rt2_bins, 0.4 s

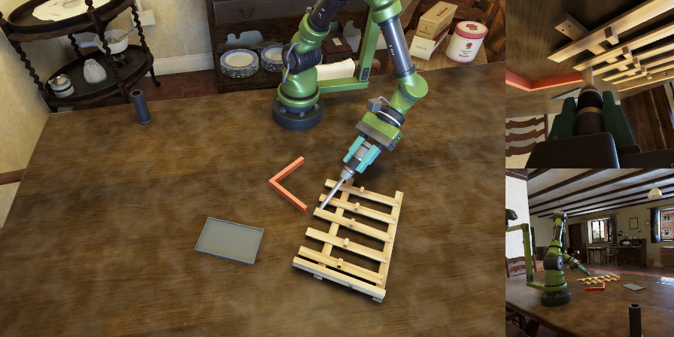R 333 67 861, 40 -65 -65, 85 52 0, 29. Camera 884 -242 1508, -66 6 -74, 14 99 -4

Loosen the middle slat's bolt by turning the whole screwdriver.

0 129 126 124 127 127 128 255
